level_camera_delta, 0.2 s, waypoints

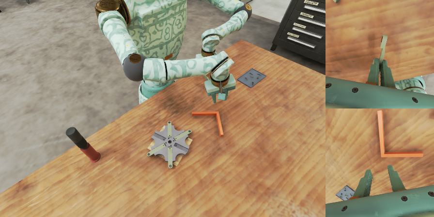R 214 587 500, 20 98 8, -97 21 -11, 36. L 191 657 760, -4 100 -2, -98 -4 -21, 6. Base. Camera 712, -6 79 62, 100 7 0

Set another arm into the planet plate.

R482462515499485475500 L502464475491498512494
